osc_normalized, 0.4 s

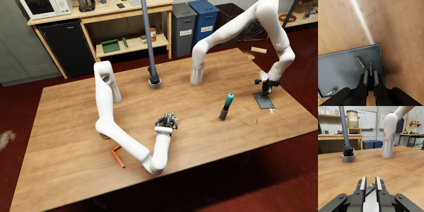R 434 -21 123, -89 44 -13, 44 90 1, 17. L 365 716 31, 0 0 -100, -91 42 0, 8. Camera 1001 -186 923, -64 13 -76, 26 96 -5

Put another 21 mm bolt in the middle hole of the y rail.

[0.000, 0.000, 0.000, 0.000, 0.000, 0.000, 0.60, -0.070, -0.085, 0.201, -0.012, 0.004, 0.028, 0.83]
